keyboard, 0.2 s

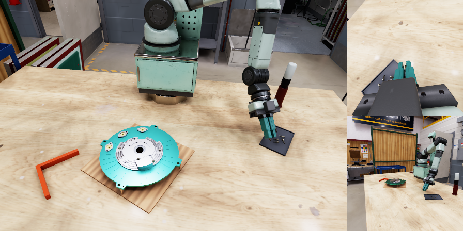R 361 535 573, 19 65 -74, -97 0 -25, 8. Camera 600, 2 62 78, 100 -3 0

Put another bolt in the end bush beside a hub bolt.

> a36 r28 s8 i5 e1 j1 x8
